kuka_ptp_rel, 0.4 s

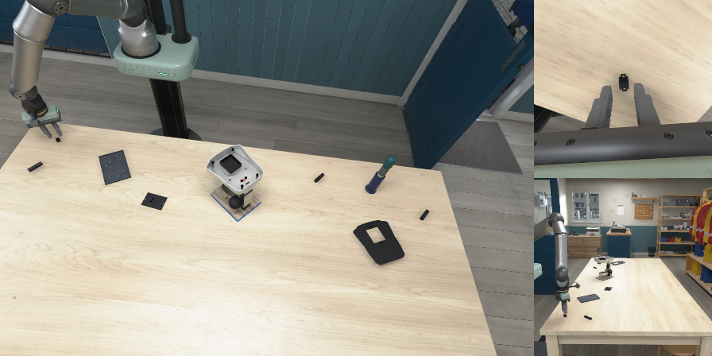R joints 10 56 -30 109 54 31 72, 436 -268 804, -1 -1 -100, 51 -86 0, 26. Torso joints 588. Base. Camera 1219 567 1788, -57 3 -82, -8 99 9

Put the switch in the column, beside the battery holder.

PTP_REL {A1 0.21, A2 0.33, A3 0.29, A4 -0.15, A5 0.23, A6 -0.26, A7 -0.18}
GRIP(21.5)
